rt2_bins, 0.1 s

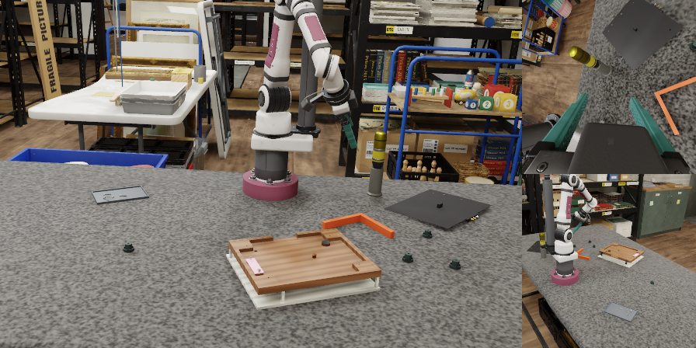R 136 214 230, -49 36 -79, 86 9 -49, 70. Camera 1596 27 608, -94 -3 -33, -5 100 4

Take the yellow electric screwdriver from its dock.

0 121 133 129 133 123 142 30
